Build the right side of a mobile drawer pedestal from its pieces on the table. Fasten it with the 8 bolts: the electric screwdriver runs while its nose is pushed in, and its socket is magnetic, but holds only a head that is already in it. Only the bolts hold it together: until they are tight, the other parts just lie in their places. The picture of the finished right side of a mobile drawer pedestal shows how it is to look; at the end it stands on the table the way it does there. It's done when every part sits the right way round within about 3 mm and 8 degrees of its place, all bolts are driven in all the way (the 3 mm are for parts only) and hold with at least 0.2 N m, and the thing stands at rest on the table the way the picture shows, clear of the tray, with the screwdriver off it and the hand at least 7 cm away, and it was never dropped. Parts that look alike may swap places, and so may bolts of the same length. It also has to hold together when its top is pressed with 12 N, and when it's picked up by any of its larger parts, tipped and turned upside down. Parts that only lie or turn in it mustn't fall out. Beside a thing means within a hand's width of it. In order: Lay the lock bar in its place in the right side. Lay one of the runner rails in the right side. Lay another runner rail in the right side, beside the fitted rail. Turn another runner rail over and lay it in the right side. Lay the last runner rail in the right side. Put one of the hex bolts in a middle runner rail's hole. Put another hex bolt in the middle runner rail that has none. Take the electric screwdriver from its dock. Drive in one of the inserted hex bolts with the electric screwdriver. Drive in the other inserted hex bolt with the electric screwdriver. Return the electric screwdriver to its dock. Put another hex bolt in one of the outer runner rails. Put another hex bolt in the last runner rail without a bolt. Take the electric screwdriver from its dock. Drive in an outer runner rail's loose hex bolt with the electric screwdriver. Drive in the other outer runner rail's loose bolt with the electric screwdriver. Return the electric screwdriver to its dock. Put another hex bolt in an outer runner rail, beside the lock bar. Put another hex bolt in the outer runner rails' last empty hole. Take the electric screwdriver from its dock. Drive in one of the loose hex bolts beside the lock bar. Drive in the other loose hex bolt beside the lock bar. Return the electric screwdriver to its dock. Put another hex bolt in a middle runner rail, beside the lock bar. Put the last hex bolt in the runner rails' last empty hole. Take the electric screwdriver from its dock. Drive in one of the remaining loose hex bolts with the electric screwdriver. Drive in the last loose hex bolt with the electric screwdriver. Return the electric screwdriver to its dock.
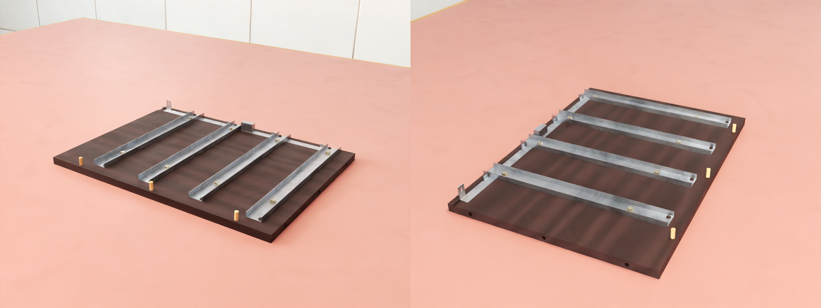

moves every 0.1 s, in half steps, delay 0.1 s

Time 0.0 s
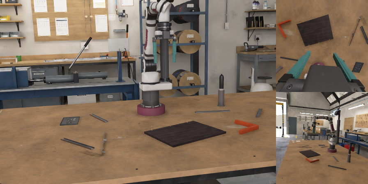C511 R529534598501600500402501481080

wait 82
R500488500
R500474500
R495474496500506500500
R488480491500512500494
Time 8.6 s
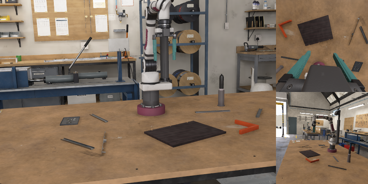C511 R528530598501600500401501483080

R478500483500520500500
R470526476500530500495
R465542474500536500500
R461546473500536500496
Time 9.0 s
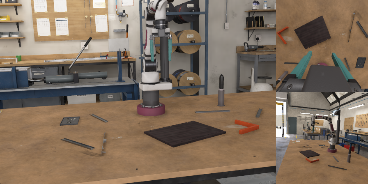C511 R523532594501600500400501500070

R459548472500536500500
R457548471499538502496
R457550471497538501500
R455552471497536501496
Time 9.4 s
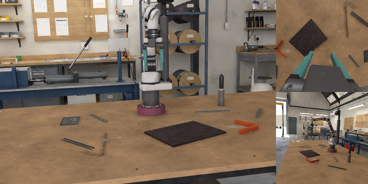C511 R513545587501600500405501532062

R454554470499536502500
R454556470499538502495
R451558471497538501500
R449560470497536501496
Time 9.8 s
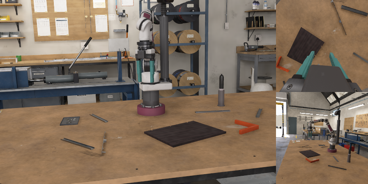C511 R504555582501600500416501554053

R447560470499536502500
R445562469499538502496
R445564471497538501500
R442566472497536501496
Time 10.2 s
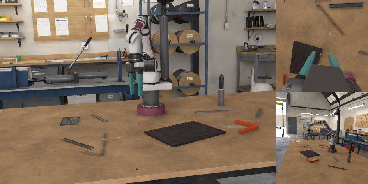C511 R492569576501600500434500576045

R440566473497536501500
R438568473497538501496
R436570472497536501500
R433572473499536502496
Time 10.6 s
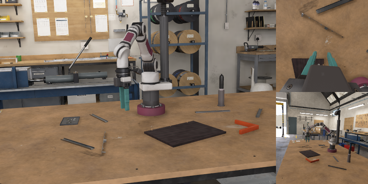C511 R477586569501600500461501592037

R431574474499538504500
R431576474497536503497
R439572480497530501500
R451564484497524501500
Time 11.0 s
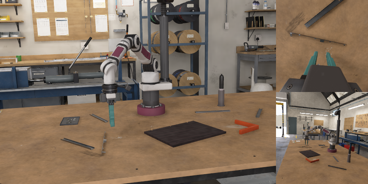C511 R463602565501600500486500599030

R470550489497516503500
R487532495
R497516497
hold
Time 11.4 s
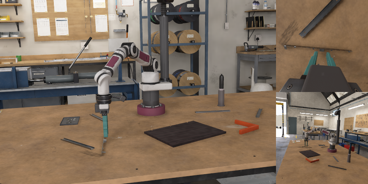C511 R459610563500600499494501600030

R501502498500500500500
R500500500
hold
hold
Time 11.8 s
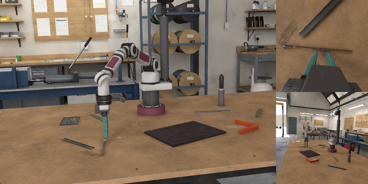C511 R459610563500600499494501600030

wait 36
R500508500
R501516498499498502500
R501520498
R498520499
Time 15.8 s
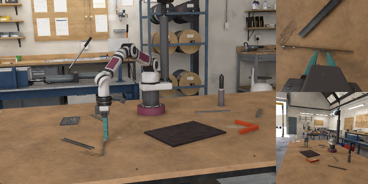C511 R459612563499600499493501600030

R492514499
R485506499
R481502499
R481502499
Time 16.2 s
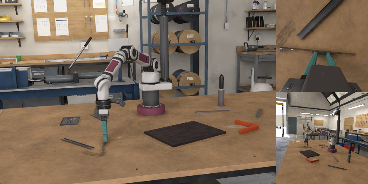C511 R458615563499600499493501600030

R487500500
R490500498
hold
hold
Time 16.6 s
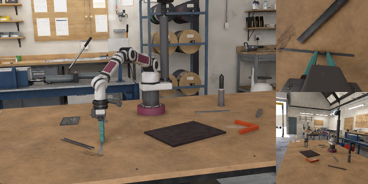C511 R454615563499600499493501600030

hold
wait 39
R498502499
R497504501500500500470
hold
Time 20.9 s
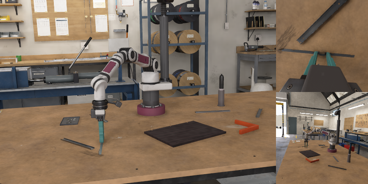C511 R454615563499600499493501600030

hold
hold
hold
hold
